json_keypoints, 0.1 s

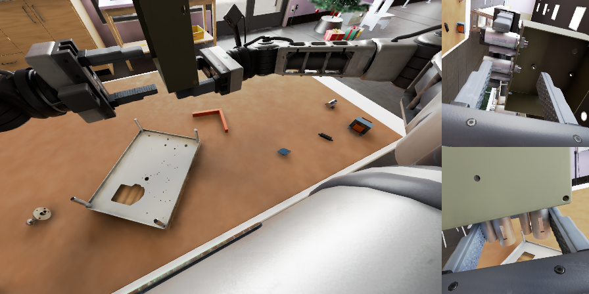R 401 -71 1071, -1 100 0, 100 1 0, 74. L 401 -20 1098, -1 -100 -1, -2 -1 100, 55. Base. Head -25 54. Camera 106 -31 1239, 53 -25 -81, -42 -91 0
{"right": {"points": [402.1, -190.8, 1071.8, 354.3, -71.1, 1071.2, 448.4, -70.5, 1071.2]}, "left": {"points": [401.4, 100.4, 1098.7, 400.0, -19.8, 1135.7, 401.3, -19.4, 1060.4]}, "base": [0.0, 0.0, 0.000], "head": [-0.437, 0.944]}

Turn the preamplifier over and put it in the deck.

{"right": {"points": [401.9, -190.8, 1072.3, 360.7, -71.1, 1071.9, 441.6, -70.5, 1071.9]}, "left": {"points": [401.0, 99.5, 1098.7, 399.7, -20.7, 1127.3, 400.7, -20.4, 1068.9]}, "base": [-0.1, 0.0, 0.000], "head": [-0.435, 0.944]}
